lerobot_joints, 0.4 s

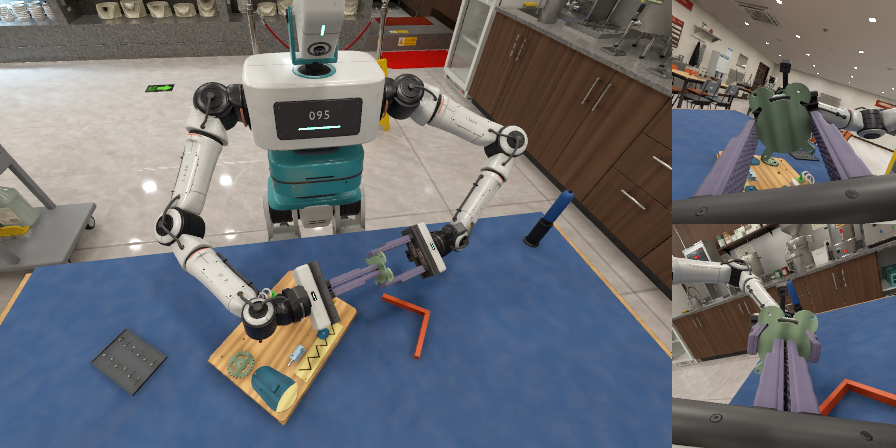R joints 53 23 -61 71 -40 70 -61, 448 76 206, -32 94 -8, 85 25 -47, 2. L joints 53 65 -94 106 35 45 -129, 441 97 203, 37 -91 18, -85 -25 47, 62. Torso joints 345. Base. Camera 804 -81 768, -67 13 -73, 17 99 2
{"right_j1.pos": 53.0, "right_j2.pos": 22.7, "right_j3.pos": -61.0, "right_j4.pos": 70.7, "right_j5.pos": -40.5, "right_j6.pos": 69.6, "right_j7.pos": -60.6, "right_grip.pos": 2, "left_j1.pos": 52.7, "left_j2.pos": 64.8, "left_j3.pos": -94.1, "left_j4.pos": 106.0, "left_j5.pos": 35.4, "left_j6.pos": 44.7, "left_j7.pos": -129.4, "left_grip.pos": 49, "t1.pos": 345.2, "forward.pos": 0.0, "left.pos": 0.0, "turn_left.pos": 0.0}

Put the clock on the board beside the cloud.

{"right_j1.pos": 53.0, "right_j2.pos": 22.6, "right_j3.pos": -60.9, "right_j4.pos": 70.6, "right_j5.pos": -40.4, "right_j6.pos": 69.7, "right_j7.pos": -60.7, "right_grip.pos": 0, "left_j1.pos": 52.7, "left_j2.pos": 64.8, "left_j3.pos": -94.1, "left_j4.pos": 105.8, "left_j5.pos": 35.3, "left_j6.pos": 44.8, "left_j7.pos": -129.3, "left_grip.pos": 58, "t1.pos": 345.2, "forward.pos": 0.0, "left.pos": 0.0, "turn_left.pos": 0.0}
